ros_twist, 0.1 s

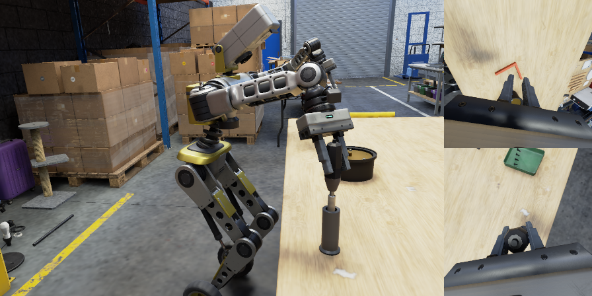R 556 -551 212, 35 -34 -88, -70 -72 0, 34. L 408 299 274, 43 0 -90, 90 0 43, 19. Base. Camera 649 -1258 467, -44 85 -28, 89 45 -6

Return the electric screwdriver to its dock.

right_twist: {linear: {x: 0.002, y: 0.001, z: -0.128}, angular: {x: 0.00, y: 0.00, z: 0.00}}
right_gripper: {position: 0.024}
left_twist: {linear: {x: 0.000, y: 0.000, z: 0.000}, angular: {x: 0.00, y: 0.00, z: 0.00}}
left_gripper: {position: 0.019}
cmd_vel: {linear: {x: 0.000, y: 0.000}, angular: {z: 0.00}}
